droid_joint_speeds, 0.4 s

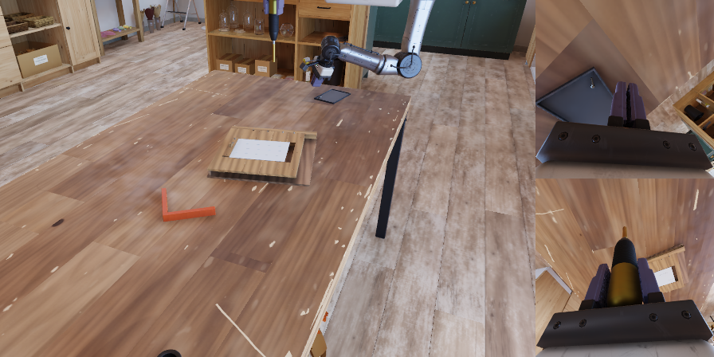R joints 85 56 -77 123 -87 99 72, 428 -241 379, -1 0 -100, 8 100 0, 36. L joints 9 2 -62 106 28 -95 20, 216 -128 62, -20 -34 -92, -71 -59 37, 3. Torso joints 418. Base. Camera 1948 346 650, -80 -32 -51, -37 93 0

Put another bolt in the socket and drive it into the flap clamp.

[0.00, 0.00, 0.00, 0.00, 0.00, 0.00, 0.00, 1.00, -0.08, -0.38, 0.59, -0.40, 0.61, -0.19, 0.65, 0.94, 0.000, 0.000, 0.000, 0.000]
